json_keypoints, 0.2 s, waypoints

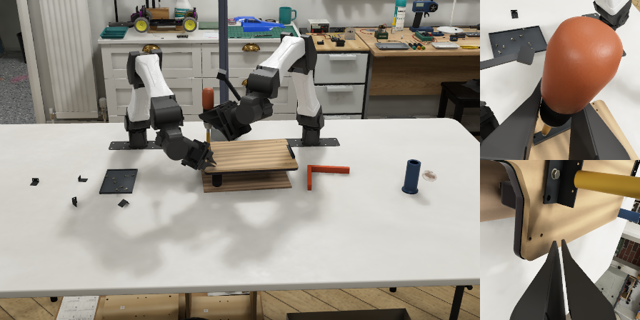R 402 -45 96, -19 78 -59, -40 48 78, 5. L 333 -64 222, -37 -80 -47, -89 45 -5, 29. Camera 1876 -40 835, -90 5 -44, 5 100 0
{"right": {"points": [425.7, -139.0, 166.7, 407.5, -50.8, 86.4, 397.5, -38.9, 105.6]}, "left": {"points": [377.7, 31.9, 278.6, 310.7, -52.6, 220.5, 354.8, -74.7, 222.9]}}

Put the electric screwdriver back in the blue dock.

{"right": {"points": [425.8, -139.0, 166.6, 407.7, -50.8, 86.4, 397.7, -38.8, 105.6]}, "left": {"points": [371.0, 36.1, 295.8, 310.7, -52.1, 237.8, 345.6, -69.5, 241.2]}}
